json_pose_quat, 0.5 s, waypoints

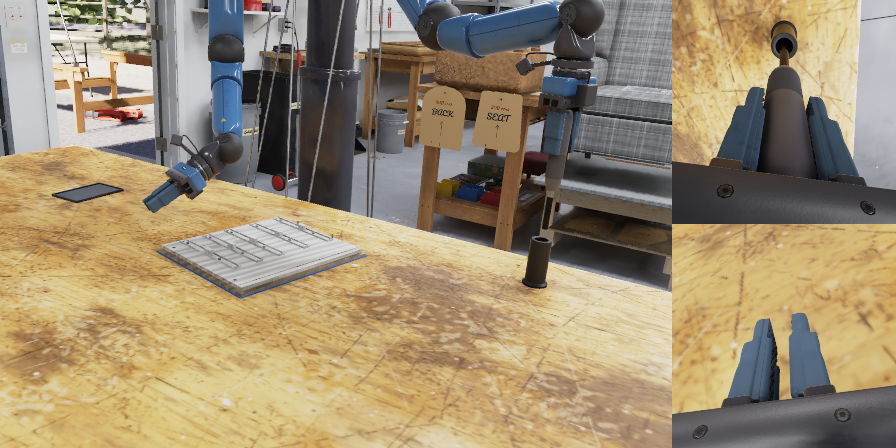R 496 -54 802, 81 -29 -51, -34 -94 0, 14. L 262 766 1031, 0 0 -100, -95 32 0, 31. Base. Camera 1426 1058 1244, -79 -52 -32, -56 83 5
{"right": {"position": [0.496, -0.054, 0.802], "rotation": [0.085, 0.855, -0.151, 0.489], "gripper": 0.014}, "left": {"position": [0.262, 0.766, 1.031], "rotation": [0.002, 0.585, -0.811, -0.001], "gripper": 0.031}, "base": [0.000, 0.000, 0.000]}

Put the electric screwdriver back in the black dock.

{"left": {"position": [0.260, 0.762, 0.986], "rotation": [-0.001, 0.585, -0.811, 0.003], "gripper": 0.000}}
